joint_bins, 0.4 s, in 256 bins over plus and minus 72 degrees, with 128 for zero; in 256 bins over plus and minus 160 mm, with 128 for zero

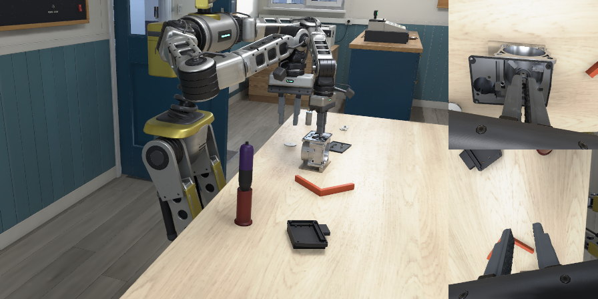R joints 70 56 -61 119 86 -106 -35, 381 -231 1018, 1 0 -100, -100 -8 -1, 26. L joints 92 37 -111 106 -95 70 56, 417 135 897, 2 -1 -100, -24 -97 0, 6. Torso joints 447. Base. Camera 626 -1400 1338, -32 89 -33, 94 35 3

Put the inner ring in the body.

128 128 128 128 128 128 128 60 127 127 128 127 127 127 128 1 128 128 128 128
